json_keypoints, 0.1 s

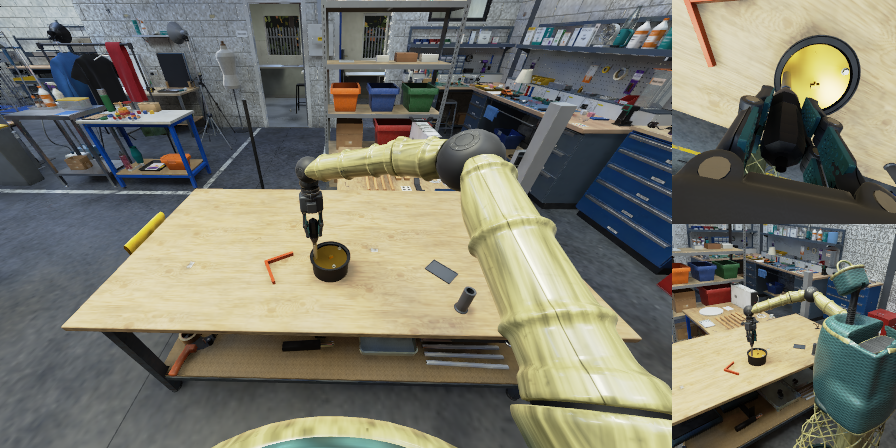R 831 105 228, -14 -3 -99, 16 -99 1, 33. Base. Camera 136 2 799, 79 2 -61, 3 -100 0
{"arm": {"points": [847.8, 108.3, 346.3, 826.9, 131.3, 227.4, 835.4, 78.5, 227.7]}, "base": [0.0, 0.0, 0.000]}

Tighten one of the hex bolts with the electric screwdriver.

{"arm": {"points": [846.8, 107.5, 339.7, 827.6, 122.0, 220.8, 833.1, 87.4, 220.9]}}
